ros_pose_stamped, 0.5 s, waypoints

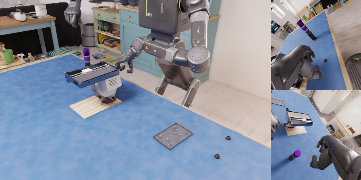R 400 -302 324, 0 0 -100, 82 58 0, 19, tips 17 23 107, 17 70 108, 6 44 74, -10 40 66, -21 39 60. L 294 -25 96, -3 -4 -100, -35 94 -3, 19, tips 16 -23 106, 17 -70 107, 6 -43 74, -10 -41 66, -22 -39 59. Base. Camera 1058 834 621, -62 -62 -49, -71 70 0
right_pose: {position: {x: 0.3998, y: -0.3017, z: 0.3243}, orientation: {x: -0.460, y: -0.888, z: -0.001, w: 0.003}}
right_gripper: {position: 0.0186}
right_thumb: {thumb_x: 0.0172, thumb_y: 0.0234, thumb_z: 0.1066}
right_index: {index_x: 0.0168, index_y: 0.0704, index_z: 0.1078}
right_middle: {middle_x: 0.0061, middle_y: 0.0435, middle_z: 0.0740}
right_ring: {ring_x: -0.0099, ring_y: 0.0403, ring_z: 0.0657}
right_little: {little_x: -0.0214, little_y: 0.0391, little_z: 0.0597}
left_pose: {position: {x: 0.2944, y: -0.0255, z: 0.0964}, orientation: {x: 0.178, y: -0.984, z: 0.019, w: 0.019}}
left_gripper: {position: 0.0193}
left_thumb: {thumb_x: 0.0164, thumb_y: -0.0225, thumb_z: 0.1063}
left_index: {index_x: 0.0169, index_y: -0.0703, index_z: 0.1075}
left_middle: {middle_x: 0.0060, middle_y: -0.0433, middle_z: 0.0740}
left_ring: {ring_x: -0.0102, ring_y: -0.0406, ring_z: 0.0658}
left_little: {little_x: -0.0216, little_y: -0.0388, little_z: 0.0592}
base: {forward: 0.0000, left: 0.0000, turn_left: 0.000}

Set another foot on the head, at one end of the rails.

right_pose: {position: {x: 0.3995, y: -0.3013, z: 0.3244}, orientation: {x: -0.460, y: -0.888, z: -0.002, w: 0.003}}
right_gripper: {position: 0.0191}
right_thumb: {thumb_x: 0.0171, thumb_y: 0.0232, thumb_z: 0.1066}
right_index: {index_x: 0.0165, index_y: 0.0705, index_z: 0.1077}
right_middle: {middle_x: 0.0062, middle_y: 0.0436, middle_z: 0.0738}
right_ring: {ring_x: -0.0099, ring_y: 0.0405, ring_z: 0.0657}
right_little: {little_x: -0.0213, little_y: 0.0394, little_z: 0.0590}
left_pose: {position: {x: 0.2949, y: -0.0536, z: -0.0051}, orientation: {x: 0.259, y: -0.966, z: -0.002, w: -0.003}}
left_gripper: {position: 0.0185}
left_thumb: {thumb_x: 0.0174, thumb_y: -0.0236, thumb_z: 0.1063}
left_index: {index_x: 0.0169, index_y: -0.0713, index_z: 0.1075}
left_ring: {ring_x: -0.0103, ring_y: -0.0406, ring_z: 0.0663}
left_little: {little_x: -0.0206, little_y: -0.0388, little_z: 0.0592}
base: {forward: 0.0000, left: -0.0002, turn_left: 0.000}
